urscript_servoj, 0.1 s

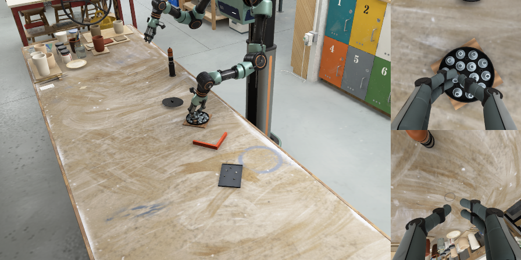R joints 12 31 119 26 -107 -27, 503 -359 256, 36 -10 -93, 74 64 22, 16, tips 0 -17 146, 12 16 147, -12 16 147. L joints 14 19 79 38 -86 5, 522 303 52, 14 -31 -94, -98 -17 -9, 4, tips 0 12 145, 12 -6 146, -12 -11 147. Torso joints 781. Base. Camera 1229 1829 1108, -34 -75 -57, -89 45 -6
servoj([0.2043, 0.5363, 2.0850, 0.4500, -1.8698, -0.4657]) # right
rq_move(222) # right
set_thumb([0.000, -0.017, 0.146]) # right
set_index([0.012, 0.016, 0.147]) # right
set_middle([-0.012, 0.016, 0.147]) # right
servoj([0.2457, 0.3396, 1.3702, 0.6552, -1.5015, 0.0878]) # left
rq_move(247) # left
set_thumb([0.000, 0.012, 0.145]) # left
set_index([0.012, -0.006, 0.146]) # left
set_middle([-0.012, -0.011, 0.147]) # left
set_torso([0.781])
set_base([0.000, 0.000, 0.0000])

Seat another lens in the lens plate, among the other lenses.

rq_move(221) # right
set_thumb([0.000, -0.018, 0.145]) # right
set_middle([-0.012, 0.017, 0.147]) # right
servoj([0.2459, 0.3374, 1.3610, 0.6534, -1.4939, 0.0829]) # left
rq_move(255) # left
set_thumb([0.000, 0.009, 0.145]) # left
set_middle([-0.012, -0.007, 0.146]) # left
set_base([0.000, 0.000, -0.0002])
